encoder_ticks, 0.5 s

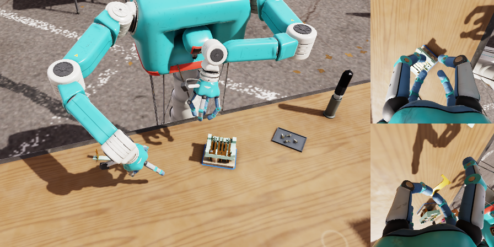R joints 69 57 -68 71 -70 93 72, 486 -309 77, -34 28 -90, -62 65 44, 5, tips 0 -8 111, 75 0 122, 0 10 112, -76 0 121. L joints 92 20 -71 100 -108 81 -24, 413 -80 164, 27 -23 -93, -55 -83 4, 36, tips 0 25 123, 25 0 123, 0 -25 123, -25 0 123. Torso joints 381. Base. Camera 1122 -371 922, -66 21 -72, 30 95 1
2832,2698,1272,2857,1254,3101,2868,5,0,-8,111,75,0,122,0,10,112,-76,0,121,3089,2273,1239,3183,818,2968,1778,36,0,25,123,25,0,123,0,-25,123,-25,0,123,381,0,0,2048

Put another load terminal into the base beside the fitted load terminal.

2881,2612,1238,2777,1371,3139,3372,0,0,-3,107,76,0,122,0,3,107,-75,0,122,3152,2295,1184,3237,774,2886,1345,36,0,24,123,25,0,123,0,-24,123,-25,0,123,381,0,0,2048
